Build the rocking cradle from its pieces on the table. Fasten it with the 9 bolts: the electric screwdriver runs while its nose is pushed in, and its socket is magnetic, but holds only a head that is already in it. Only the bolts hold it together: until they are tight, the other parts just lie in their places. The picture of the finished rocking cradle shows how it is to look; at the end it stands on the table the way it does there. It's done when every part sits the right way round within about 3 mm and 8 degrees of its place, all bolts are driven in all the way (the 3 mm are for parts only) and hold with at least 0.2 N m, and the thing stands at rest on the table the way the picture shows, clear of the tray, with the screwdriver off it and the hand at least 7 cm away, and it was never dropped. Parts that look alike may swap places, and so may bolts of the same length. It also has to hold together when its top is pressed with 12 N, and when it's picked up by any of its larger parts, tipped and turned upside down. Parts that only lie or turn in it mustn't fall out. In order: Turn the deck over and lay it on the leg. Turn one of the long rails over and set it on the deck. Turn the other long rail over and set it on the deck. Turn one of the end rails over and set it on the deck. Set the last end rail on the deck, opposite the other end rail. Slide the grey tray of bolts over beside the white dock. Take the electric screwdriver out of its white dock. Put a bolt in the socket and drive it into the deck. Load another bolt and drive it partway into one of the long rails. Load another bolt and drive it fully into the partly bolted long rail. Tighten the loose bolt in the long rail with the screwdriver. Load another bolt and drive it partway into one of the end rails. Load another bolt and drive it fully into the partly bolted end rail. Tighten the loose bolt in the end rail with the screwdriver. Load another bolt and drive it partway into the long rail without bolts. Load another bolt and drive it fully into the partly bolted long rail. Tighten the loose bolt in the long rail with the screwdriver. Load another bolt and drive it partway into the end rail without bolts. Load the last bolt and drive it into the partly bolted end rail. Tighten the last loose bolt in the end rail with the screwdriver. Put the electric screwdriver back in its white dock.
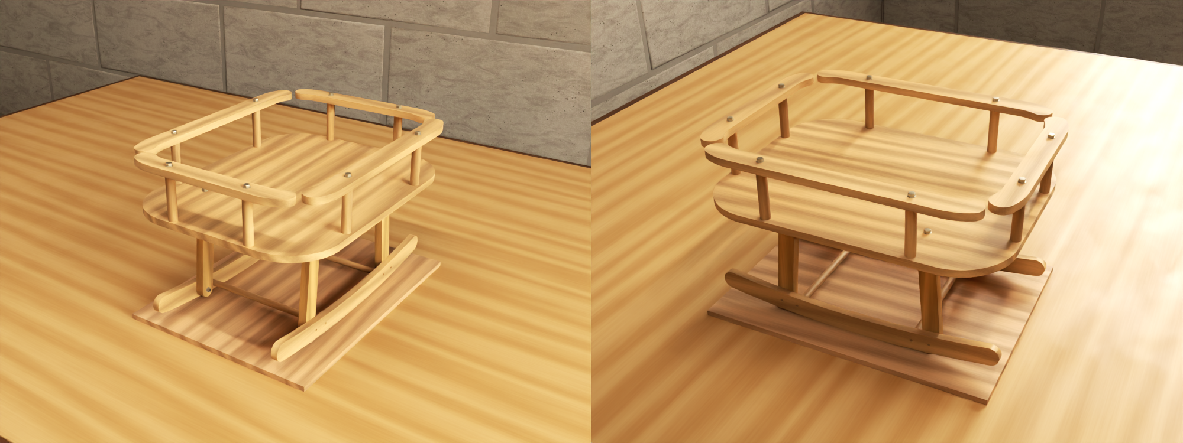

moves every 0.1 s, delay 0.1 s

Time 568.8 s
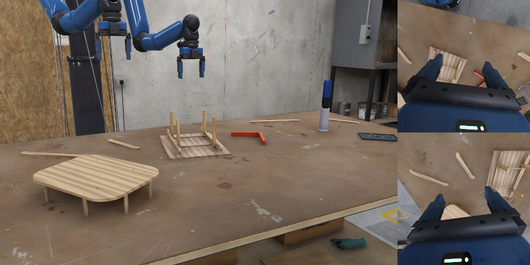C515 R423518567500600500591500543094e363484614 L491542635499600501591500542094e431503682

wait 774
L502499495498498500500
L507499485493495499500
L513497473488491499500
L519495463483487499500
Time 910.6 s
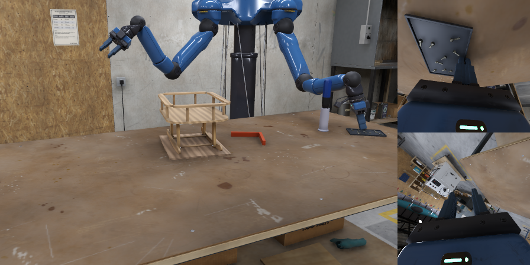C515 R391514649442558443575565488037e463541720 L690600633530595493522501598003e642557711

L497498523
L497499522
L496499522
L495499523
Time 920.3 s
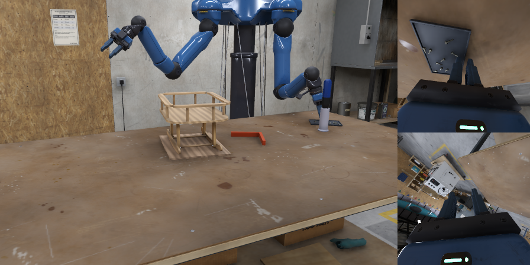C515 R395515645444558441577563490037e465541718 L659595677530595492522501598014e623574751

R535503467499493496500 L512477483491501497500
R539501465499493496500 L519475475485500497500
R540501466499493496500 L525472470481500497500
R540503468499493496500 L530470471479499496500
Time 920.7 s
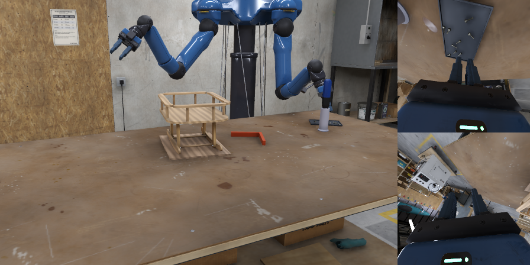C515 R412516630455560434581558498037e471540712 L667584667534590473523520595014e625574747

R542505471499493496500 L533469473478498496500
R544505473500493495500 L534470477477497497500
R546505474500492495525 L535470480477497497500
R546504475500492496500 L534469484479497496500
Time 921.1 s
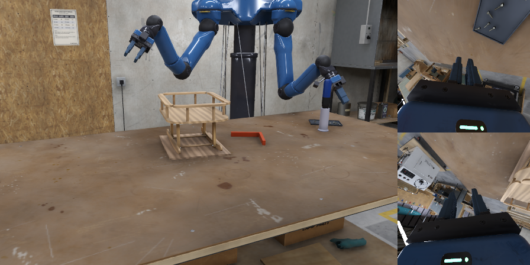C515 R432518617467563430585553507037e479540707 L683571656540574446521550584014e628573746

R546505477500493496500 L531471489481496496500
R549504478500493496500 L524476495485497498500
R552505479500493496500 L515482498490498498500
R551505480501493495500 L507491500495499499500
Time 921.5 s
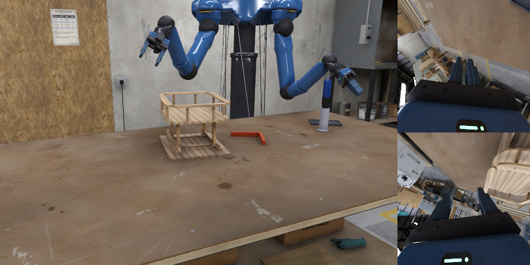C515 R454521607478565427586548516062e488540703 L693560653546558433520566572014e630573746

R548505483501492495500 L502498500
R549505485501492496500
R552506486501493496500
R554505488501493496500
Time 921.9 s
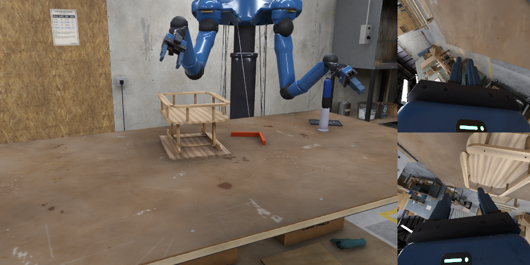C515 R477523600491567426587541527062e496539700 L694560653546558432520567571014e631573746

R555505490501493496500
R554505491501493496500
R553506493502493496500
R552506494502493496500
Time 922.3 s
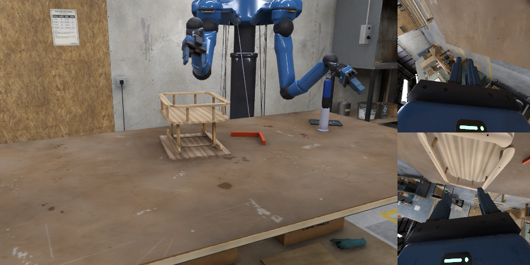C515 R501526596503569428586536537062e506539698 L694560653546558432520567571014e631573746

R552506496502493496500
R553505499502493496500
R554505502502493496500
R553505504502493497500
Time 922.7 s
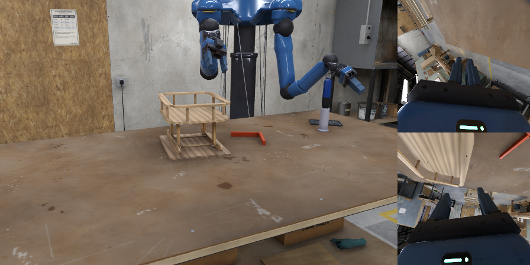C515 R522528595513571430584530546062e513539697 L694560653546558432520567571014e630573746

R552506504502493497500
R552506506503493497500
R552505508503493497500
R552505510503494497500
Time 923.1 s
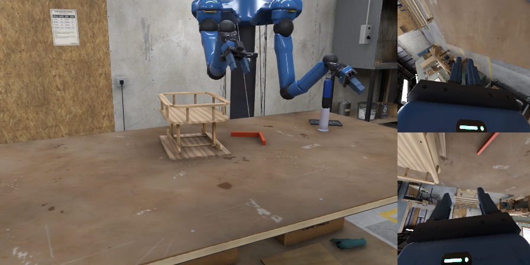C515 R548531599524573436579524557062e525539698 L694560653546558432520567571014e630573746

R552506511503494497500
R553505513503493497500
R552504515503493497500
R549505517503494497500
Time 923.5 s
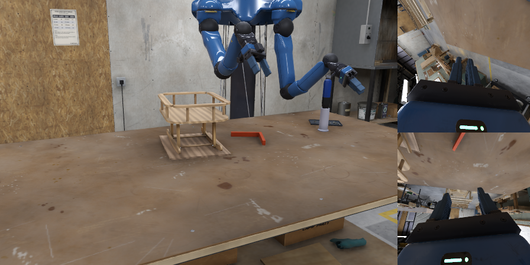C515 R572534604533575442574517565062e534538700 L694560653546558432520567571014e631573746

R547507519503493497500
R546507520503493498500
R546507520503494498500
R547507521504494498500
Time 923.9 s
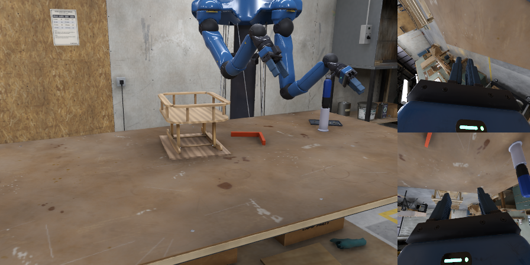C515 R593537613541576449568512573062e543538703 L694560653546558432520567571014e631573746

R548507522504493498500
R549506524503493498500
R548507527504494498500
R545508528504494498500
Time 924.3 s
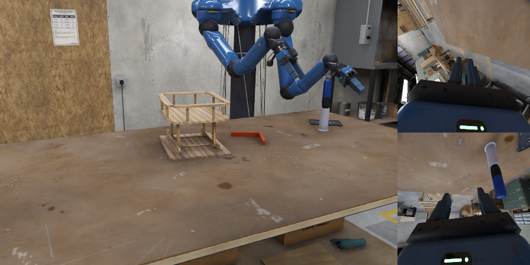C515 R614541624548578459560505580062e551537707 L694560653546558432520567571014e631573746

R542510526503494499500
R539513524503495499500
R534514519503496499500
R525515510502497499500
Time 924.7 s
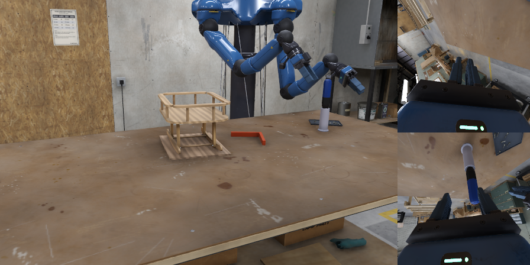C515 R630545634551579465555501584062e557537710 L694560653546558432520567571014e631573746

R515513503
R506508501
R501502500
hold
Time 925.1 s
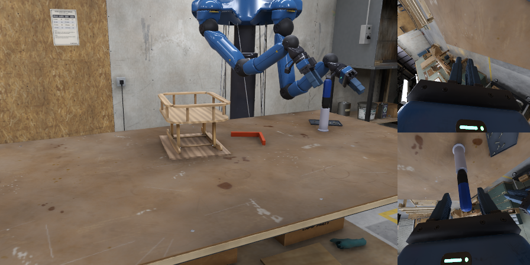C515 R636550636552579467553500585062e560536712 L694560653546558432520567571014e631573746

hold
hold
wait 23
R503503499
R508510496
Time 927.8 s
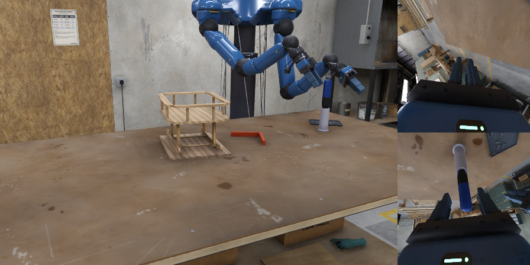C515 R636550635552579467553500585062e560536712 L694560653546558432520567571014e631573746

R512517493
R514521490
R513521491
R510517494
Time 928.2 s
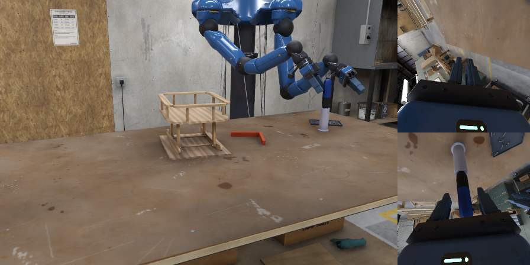C515 R642559632552579468553500585062e562533711 L694560653546558432520567571014e631573746

R508512496
R506509496
R504505497
hold
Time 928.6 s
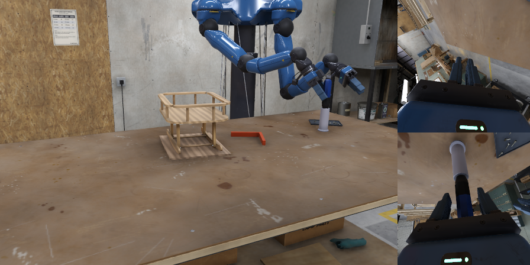C515 R645564630552579467553500585062e564530710 L694560653546558432520567571014e631573746

R500501500
R499500500500500500460
R499500500500500500460
R500500500500500500460
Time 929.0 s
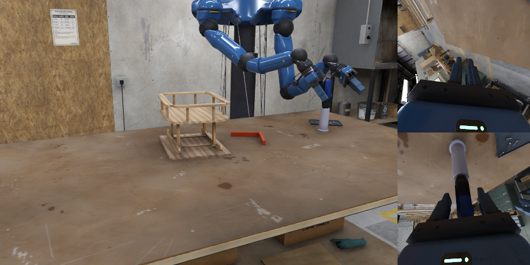C515 R645564630552579467553500585062e564530710 L694560653546558432520567571014e631573746

hold
R500499501500500500460
R500499501500500500462
hold
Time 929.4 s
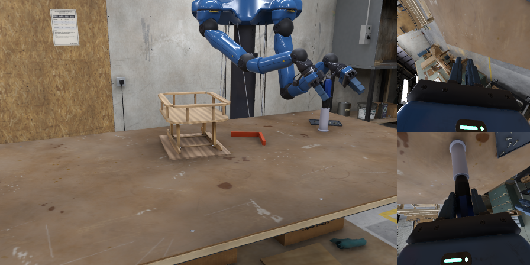C515 R645564630552579467553500585036e564530710 L694560653546558432520567571014e631573746

hold
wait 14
R500496500 L500496501
R500491500e500491500 L500491501e499492501
R500483501e500484500 L500485501e499484502
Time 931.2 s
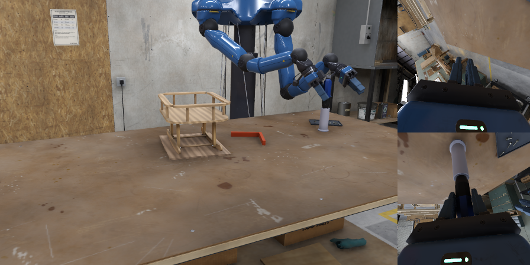C515 R645564630552579467553500585036e564530710 L694559653546558432520567571014e631573746

R499475501e500479501 L499480501e498478502
R499472501e500476500 L499475501e499475501
R499469500e500471500 L499471501e499471501
R499468500e499467501 L500468500e499466502
